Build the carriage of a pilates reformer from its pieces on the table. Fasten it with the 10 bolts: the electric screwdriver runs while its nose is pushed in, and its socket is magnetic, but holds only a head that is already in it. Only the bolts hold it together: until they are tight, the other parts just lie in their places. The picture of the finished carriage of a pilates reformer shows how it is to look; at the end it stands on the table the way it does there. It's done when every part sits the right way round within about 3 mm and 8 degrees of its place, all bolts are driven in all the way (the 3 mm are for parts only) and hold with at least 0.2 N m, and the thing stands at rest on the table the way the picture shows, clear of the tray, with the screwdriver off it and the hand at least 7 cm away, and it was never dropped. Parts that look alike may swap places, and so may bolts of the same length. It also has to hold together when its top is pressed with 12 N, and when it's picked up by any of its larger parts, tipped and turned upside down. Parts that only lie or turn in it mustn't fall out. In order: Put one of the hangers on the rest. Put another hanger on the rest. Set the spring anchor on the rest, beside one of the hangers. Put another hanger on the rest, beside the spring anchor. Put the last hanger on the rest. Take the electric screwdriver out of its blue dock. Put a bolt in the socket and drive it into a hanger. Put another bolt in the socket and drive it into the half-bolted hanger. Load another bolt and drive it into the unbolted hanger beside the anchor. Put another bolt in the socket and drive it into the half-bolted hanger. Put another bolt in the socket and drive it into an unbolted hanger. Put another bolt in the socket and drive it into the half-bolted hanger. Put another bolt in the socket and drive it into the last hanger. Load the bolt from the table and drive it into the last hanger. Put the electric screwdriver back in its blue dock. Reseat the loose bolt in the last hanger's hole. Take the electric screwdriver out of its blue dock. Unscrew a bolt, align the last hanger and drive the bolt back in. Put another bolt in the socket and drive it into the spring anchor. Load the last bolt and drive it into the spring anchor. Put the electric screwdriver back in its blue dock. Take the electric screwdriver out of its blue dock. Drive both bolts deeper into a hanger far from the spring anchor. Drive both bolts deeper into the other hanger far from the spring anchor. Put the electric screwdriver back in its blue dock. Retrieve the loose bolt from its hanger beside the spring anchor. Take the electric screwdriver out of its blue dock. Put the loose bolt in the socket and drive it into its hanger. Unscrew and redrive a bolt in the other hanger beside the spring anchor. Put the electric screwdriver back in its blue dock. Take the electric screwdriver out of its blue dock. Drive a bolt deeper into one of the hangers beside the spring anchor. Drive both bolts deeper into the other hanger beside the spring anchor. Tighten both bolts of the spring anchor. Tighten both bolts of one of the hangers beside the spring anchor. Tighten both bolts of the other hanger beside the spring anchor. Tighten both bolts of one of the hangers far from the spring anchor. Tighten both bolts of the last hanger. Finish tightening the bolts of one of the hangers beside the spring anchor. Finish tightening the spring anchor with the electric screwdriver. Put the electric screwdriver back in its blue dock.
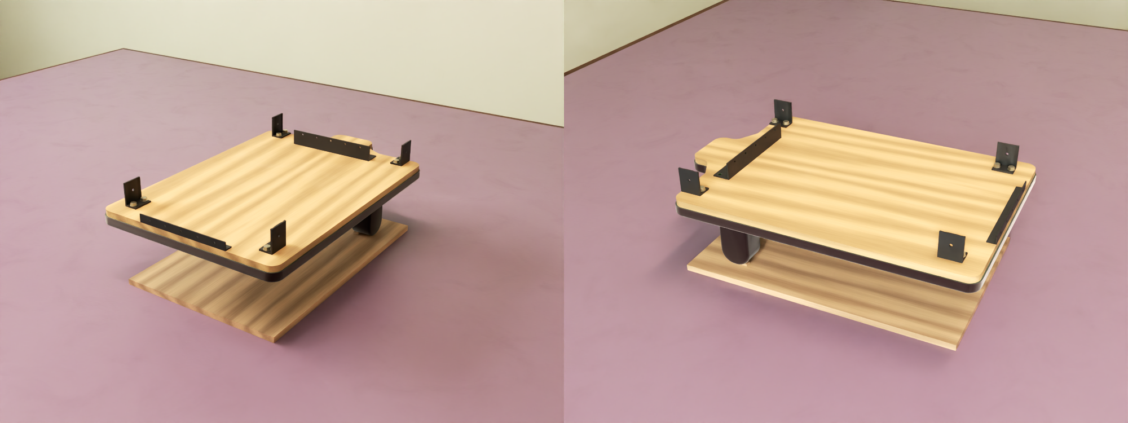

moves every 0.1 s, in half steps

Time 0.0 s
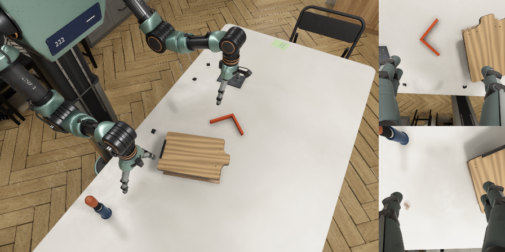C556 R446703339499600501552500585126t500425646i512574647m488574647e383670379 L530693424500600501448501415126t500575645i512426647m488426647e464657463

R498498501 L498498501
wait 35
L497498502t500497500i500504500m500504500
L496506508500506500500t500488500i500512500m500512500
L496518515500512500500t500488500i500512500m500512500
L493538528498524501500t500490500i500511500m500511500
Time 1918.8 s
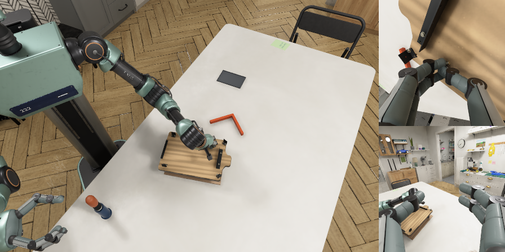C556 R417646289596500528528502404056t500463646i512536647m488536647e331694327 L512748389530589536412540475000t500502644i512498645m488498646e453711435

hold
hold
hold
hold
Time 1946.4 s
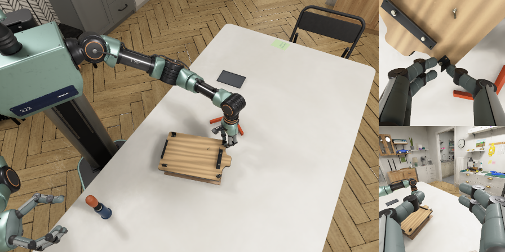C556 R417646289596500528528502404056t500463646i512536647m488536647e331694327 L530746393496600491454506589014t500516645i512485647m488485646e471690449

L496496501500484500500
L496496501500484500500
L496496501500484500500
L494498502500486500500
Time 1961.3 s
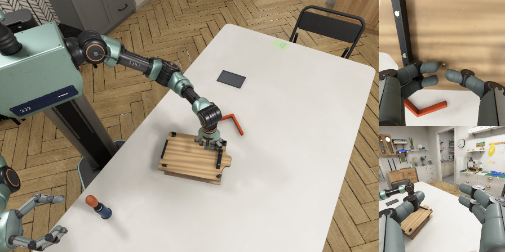C556 R417646289596500528528502404056t500463646i512536647m488536647e331694327 L511749388501600501403500522009t500514629i512487631m488488631e465697454

L497508502
L497504502
hold
hold
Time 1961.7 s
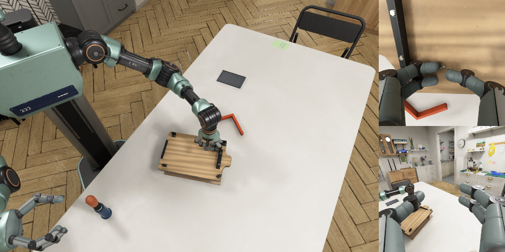C556 R417646289596500528528502404056t500463646i512536647m488536647e331694327 L510751388501600501403501522009t500514629i512487631m488488631e465698454

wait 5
L498498501
L498500501
hold
L498500501
hold
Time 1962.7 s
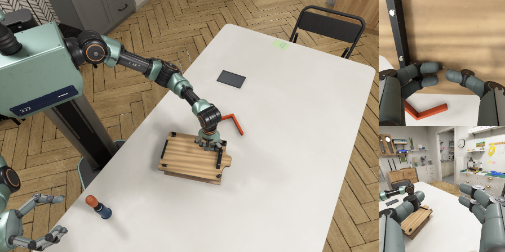C556 R417646289596500528528502404056t500463646i512536647m488536647e331694327 L511751388501600501403501522009t500514629i512487631m488488631e464698454

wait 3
L497498502
L497500502
hold
hold
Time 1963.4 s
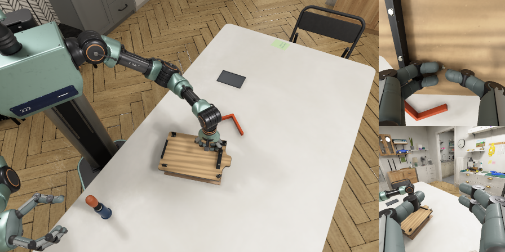C556 R417646289596500528528502404056t500463646i512536647m488536647e331694327 L511752389501600501403501522009t500514629i512487631m488488631e464698454

hold
hold
hold
hold
hold
L498498501
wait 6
L497498502
L497500502
hold
hold
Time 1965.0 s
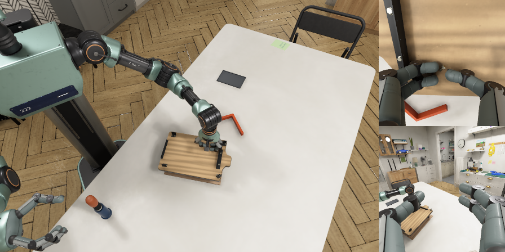C556 R417646289596500528528502404056t500463646i512536647m488536647e331694327 L511752389501600501403501522009t500514629i512487631m488488631e464699454

hold
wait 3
L497498500
hold
hold
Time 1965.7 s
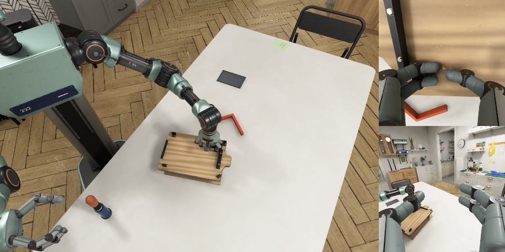C556 R417646289596500528528502404056t500463646i512536647m488536647e331694327 L511752389501600501403501522009t500514629i512487631m488488631e464699454

hold
hold
hold
hold
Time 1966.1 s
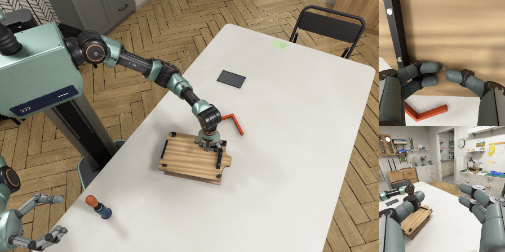C556 R417646289596500528528502404056t500463646i512536647m488536647e331694327 L511752388501600501403501522009t500514629i512488631m488488631e464699454

L497500502
hold
hold
L498500501
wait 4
Lm500499501
Lt500496501i500504501m500504501
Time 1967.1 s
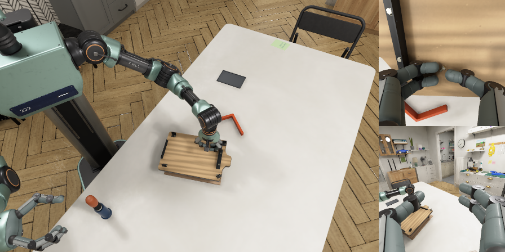C556 R417646289596500528528502404056t500463646i512536647m488536647e331694327 L511752389501600500403501522009t500514629i512488630m488488630e464699454

hold
Lt500496500i500505500m500505500
Lt500496500i500505500m500505500
Lt500496500i500504500m500504500
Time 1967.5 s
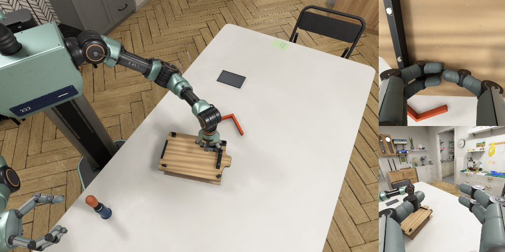C556 R417646289596500528528502404056t500463646i512536647m488536647e331694327 L511752389501600501403501522000t500509629i512493630m488493631e464699454

Lt500496500i500503500
Lt500499499m500501499
Lt500498498i500503498m500503498
Lt500496497i500504498m500504498
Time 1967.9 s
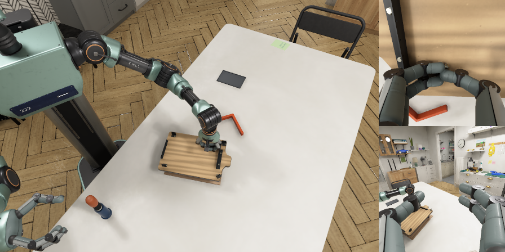C556 R417646289596500528528502404056t500463646i512536647m488536647e331694327 L511752389501600501403501522000t500506628i512496630m488496630e464699454

L497496502
L497490502t500498499
L497484500
L499480498t500500501
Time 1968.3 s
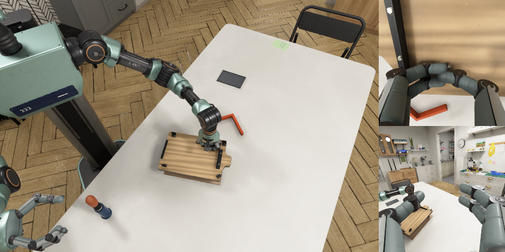C556 R418646289596500528528502404056t500463646i512536647m488536647e331694327 L511751389501600501403501522000t500503627i512499628m488499629e464698454

L499472498i500500501
L498466501m500500501
L497464502t500500501i500499501
L497470502t500501501m500499501
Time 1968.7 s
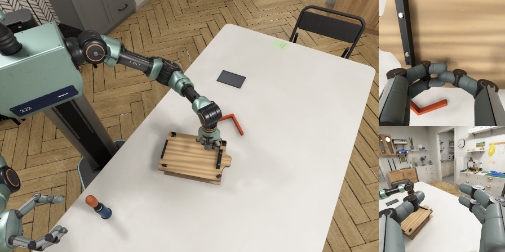C556 R417646289596500528528502404056t500463646i512536647m488536647e331694327 L511746388501600500403501522000t500503628i512499629m488498629e466696455

L498482501i500498501
L498492501m500499500
hold
Li500499500
Li500501500
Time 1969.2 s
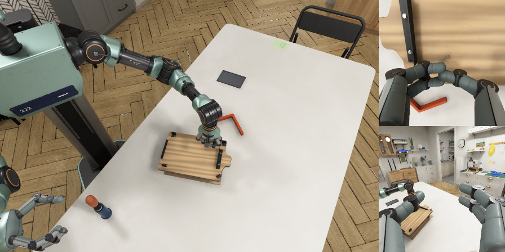C556 R417646289596500528528502404056t500463646i512536647m488536647e331694327 L511744389501600501403501522000t500503628i512498630m488498630e467695455

Lt500499500m500501500
hold
Lt500500499
Lt500501500i500499500m500499500
hold
Lm500499500
Lt500499500i500501500m500501500
Li500501499m500501499
hold
Lm500500499
Lm500500501
Lm500500501
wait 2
Li500499500
Lt500501500
hold
Lt500499500i500501500m500500499
Lm500501499
hold
Lt500501500m500499500
Li500499500
hold
Lt500499500i500501500m500501500
Lt500498499i500502499m500502499
hold
Lt500501500i500500499m500501500
Lt500501500i500499500m500500501
Lm500500501
Lt500499499i500501500m500500499
Lt500499500i500501500
hold
Lt500499500m500501500
hold
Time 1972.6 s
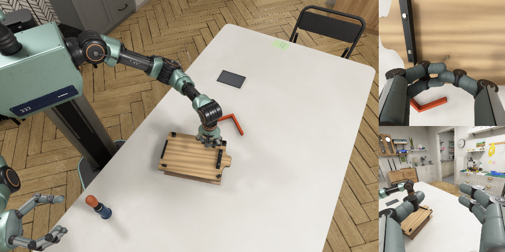C556 R417646289596500528528502404056t500463646i512536647m488536647e331694327 L511744389501600501403501522000t500503629i512497630m488497630e467695455

hold
Lt500500501m500499500
Li500499500
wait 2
Lm500501500
Li500501500
hold
Lt500501500
Li500499500m500499500
Li500499500
Lt500501500
Lt500505501i500496501m500496501
Lt500509501i500492501m500492501
Lt500510500i500491500m500491500
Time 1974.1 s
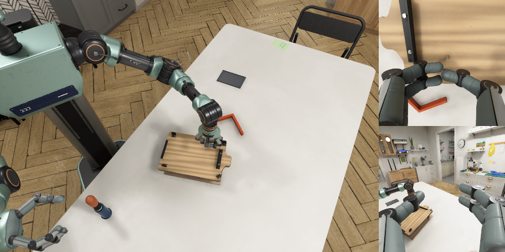C556 R417646289596500528528502404056t500463646i512536647m488536647e331694327 L511744389501600501403501522001t500510630i512492631m488492631e467695455

Lt500507500i500493500m500493500
Lt500503500
hold
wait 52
L496502501500502500500
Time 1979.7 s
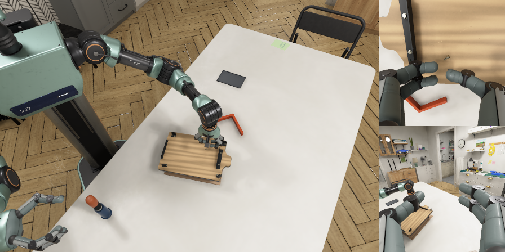C556 R417646289596500528528502404056t500463646i512536647m488536647e331694327 L511744389501600501403501522011t500514629i512487631m488487631e467695455

L490514500499508498500
L487524500499510498500
L487532500500510500500
L489530498500508500500
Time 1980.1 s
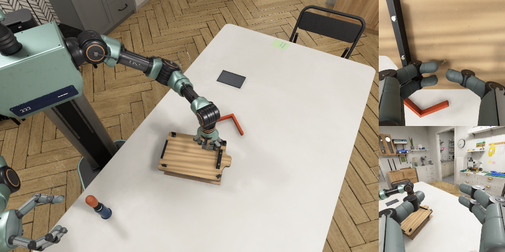C556 R417646289596500528528502404056t500463646i512536647m488536647e331694327 L509748388501600500404501528011t500514629i512487631m488487631e465697455

L494524499
L496516501
L497510502
L497504502
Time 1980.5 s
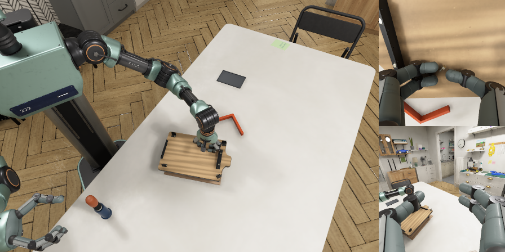C556 R417646289596500528528502404056t500463646i512536647m488536647e331694327 L509752388501600500405501530010t500514629i512487630m488487630e463699454

hold
hold
Lt500496500i500503500m500503500
Lt500494500i500505500m500505500
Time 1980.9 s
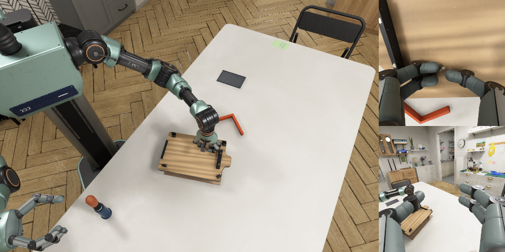C556 R417646289596500528528502404056t500463646i512536647m488536647e331694327 L509753388501600500405501530007t500512629i512488630m488488630e463699454

hold
Li500504501m500504501
Lt500497501i500504501m500504501
Lt500497501i500504501m500504501
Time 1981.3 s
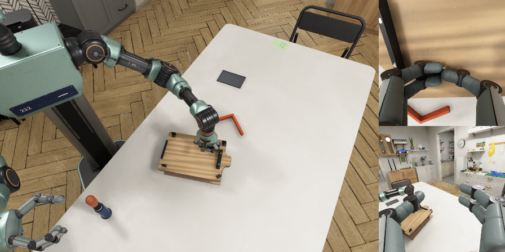C556 R417646289596500528528502404056t500463646i512536647m488536647e331694327 L509752388501600500405501530000t500507629i512494630m488494630e463699454

L497502502t500501500i500501500m500500501
Lt500499499i500502499m500502499
Lt500497498i500503498m500503498
L498496501t500495497i500504498m500504498
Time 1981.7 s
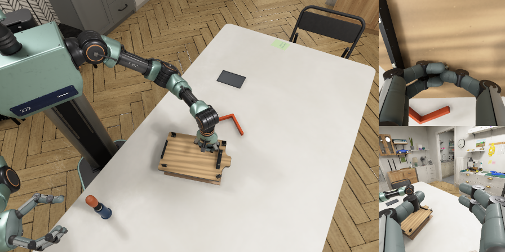C556 R417646289596500528528502404056t500463646i512536647m488536647e331694327 L509753388501600500405501530000t500505628i512496629m488496629e463699454

L498492501t500496498
L498488501
L498482501
L498474501t500499500i500501500m500502500
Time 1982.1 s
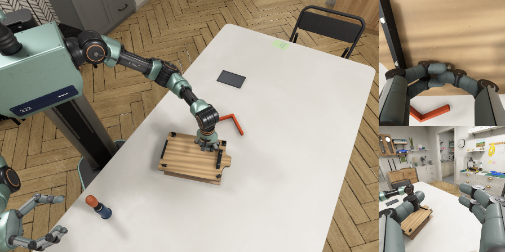C556 R418646289596500528528502404056t500463646i512536647m488536647e331694327 L509751388501600500405501530000t500503626i512498628m488498628e464699455

L498468501
L496464501m500501500
L496468501t500500501
L496478501
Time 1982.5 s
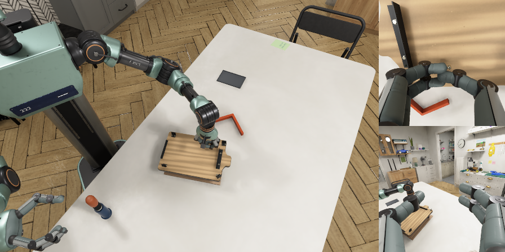C556 R417646289596500528528502404056t500463646i512536647m488536647e331694327 L508745388501600500405501530000t500502627i512499629m488499629e466696456

Li500500501
Lm500499501
Lt500501501
Li500499500
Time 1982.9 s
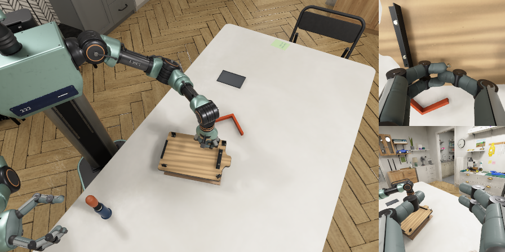C556 R417646289596500528528502404056t500463646i512536647m488536647e331694327 L508744388501600500405501530000t500503628i512498630m488498630e466696456

hold
hold
hold
hold
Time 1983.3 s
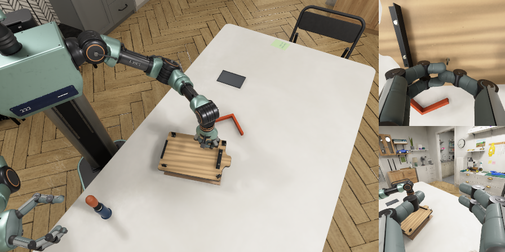C556 R417646289596500528528502404056t500463646i512536647m488536647e331694327 L508744388501600500405501530000t500503628i512497630m488498630e466696456

Lt500499500
hold
hold
Lt500501500
hold
hold
Lt500499500i500501500
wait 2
Lt500501500i500499500
Lm500499500
hold
Lt500499500i500501500m500501500
Lt500498499i500502499m500501499
hold
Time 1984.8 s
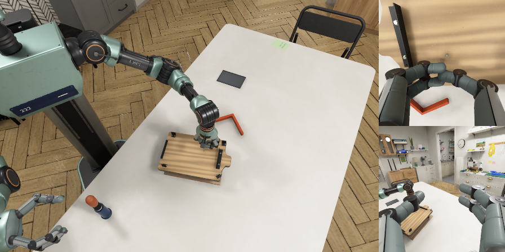C556 R417646289596500528528502404056t500463646i512536647m488536647e331694327 L508744388501600500405501530000t500503629i512497630m488497630e466696456

Lt500500501i500501500
Lt500500501i500499500m500500501
Lm500500501
Lt500501500i500499500m500499500
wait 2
Lt500499499i500501499m500501499
Lt500498499i500502499
Lm500502499
Li500501500m500501500
Lt500500501
hold
Lt500501500i500499500m500500501
Lt500501500m500499500
hold
Lt500499500i500501500m500501499
Lt500498499
hold
Lt500501500m500501500
Li500499500m500500501
Li500499500
Lt500499500i500501500m500500499
Li500501500
hold
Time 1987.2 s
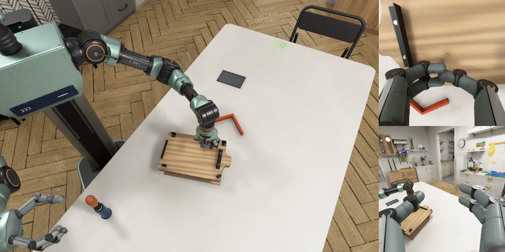C556 R417646289596500528528502404056t500463646i512536647m488536647e331694327 L508744388501600500405501530000t500503629i512498630m488497630e466696456

hold
Lm500500501
hold
Lt500501500
Li500499500
Lt500504500i500496500m500496500
Lt500509501i500491501m500492500
Lt500510501i500490500m500490500
Li500492501
